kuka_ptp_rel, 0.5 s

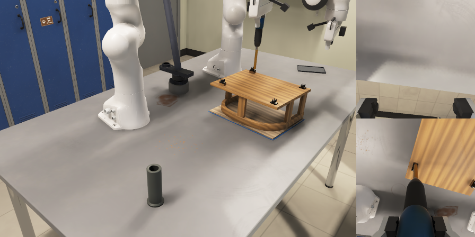R joints 32 -1 29 117 -1 63 51, 328 121 348, 3 0 -100, 19 -98 0, 34. L joints -35 -5 25 141 3 44 -2, 523 441 230, 0 0 -100, -17 99 0, 80. Camera 939 -1093 620, -58 67 -47, 76 65 0

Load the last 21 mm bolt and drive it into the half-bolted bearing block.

R: PTP_REL {A1 0.00, A2 0.08, A3 0.00, A4 0.17, A5 -0.04, A6 -0.23, A7 0.03}
R: GRIP(0.3)
